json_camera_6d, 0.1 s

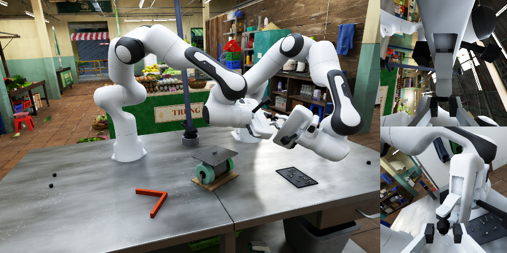R 329 -31 980, 96 5 27, 15 72 -67, 27. L 353 -29 986, -84 -50 22, 22 -68 -70, 15. Camera 541, -5 -95 -31
{"right": {"position": [0.329, -0.031, 0.980], "rotation": [0.228, -0.688, -0.689, 0.151, 0.724, -0.673], "gripper": 0.027}, "left": {"position": [0.353, -0.029, 0.986], "rotation": [-0.500, 0.533, -0.683, 0.223, -0.683, -0.696], "gripper": 0.015}}

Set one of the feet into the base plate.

{"right": {"position": [0.329, -0.031, 0.980], "rotation": [0.228, -0.688, -0.690, 0.150, 0.724, -0.673], "gripper": 0.000}, "left": {"position": [0.353, -0.029, 0.986], "rotation": [-0.500, 0.533, -0.683, 0.223, -0.683, -0.696], "gripper": 0.000}}
